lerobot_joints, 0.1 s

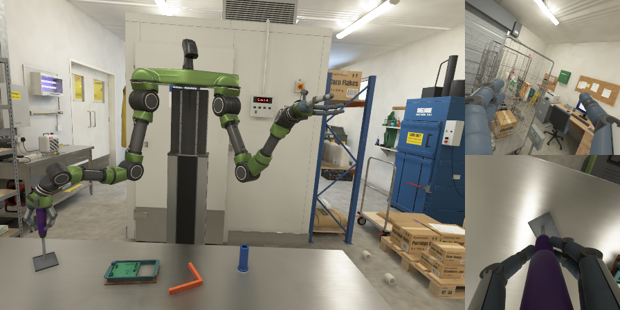R joints 35 7 96 -23 -70 -143, 458 -528 912, 1 1 -100, -34 94 1, 19, tips 0 -18 144, 12 18 146, -12 17 146. L joints 41 25 126 40 -46 73, 565 604 1488, 59 77 23, 73 -64 25, 118, tips 0 68 145, 12 -67 146, -12 -67 147. Torso joints 722. Base. Camera 1471 210 1433, -98 4 -17, 3 100 6
{"right_j1.pos": 34.7, "right_j2.pos": 7.3, "right_j3.pos": 95.7, "right_j4.pos": -22.8, "right_j5.pos": -70.3, "right_j6.pos": -142.9, "right_grip.pos": 15, "right_thumb_x.pos": 0.0, "right_thumb_y.pos": -17.8, "right_thumb_z.pos": 144.4, "right_index_x.pos": 11.5, "right_index_y.pos": 18.3, "right_index_z.pos": 146.5, "right_middle_x.pos": -11.5, "right_middle_y.pos": 17.5, "right_middle_z.pos": 146.3, "left_j1.pos": 40.7, "left_j2.pos": 24.8, "left_j3.pos": 125.9, "left_j4.pos": 40.4, "left_j5.pos": -45.7, "left_j6.pos": 73.1, "left_grip.pos": 94, "left_thumb_x.pos": 0.0, "left_thumb_y.pos": 68.1, "left_thumb_z.pos": 145.4, "left_index_x.pos": 11.5, "left_index_y.pos": -67.1, "left_index_z.pos": 146.2, "left_middle_x.pos": -11.5, "left_middle_y.pos": -66.9, "left_middle_z.pos": 146.8, "t1.pos": 721.6, "forward.pos": 0.0, "left.pos": 0.0, "turn_left.pos": 0.0}

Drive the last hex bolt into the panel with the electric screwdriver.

{"right_j1.pos": 34.7, "right_j2.pos": 7.2, "right_j3.pos": 94.9, "right_j4.pos": -23.0, "right_j5.pos": -69.3, "right_j6.pos": -142.5, "right_grip.pos": 3, "right_thumb_x.pos": 0.0, "right_thumb_y.pos": 9.2, "right_thumb_z.pos": 131.4, "right_index_x.pos": 11.5, "right_index_y.pos": -7.2, "right_index_z.pos": 134.6, "right_middle_x.pos": -11.5, "right_middle_y.pos": -7.5, "right_middle_z.pos": 135.3, "left_j1.pos": 40.7, "left_j2.pos": 24.8, "left_j3.pos": 125.9, "left_j4.pos": 40.4, "left_j5.pos": -45.7, "left_j6.pos": 73.1, "left_grip.pos": 93, "left_thumb_x.pos": 0.0, "left_thumb_y.pos": 67.9, "left_thumb_z.pos": 145.4, "left_index_x.pos": 11.5, "left_index_y.pos": -66.4, "left_index_z.pos": 146.3, "left_middle_x.pos": -11.5, "left_middle_y.pos": -66.2, "left_middle_z.pos": 146.5, "t1.pos": 721.7, "forward.pos": 0.0, "left.pos": 0.0, "turn_left.pos": 0.0}
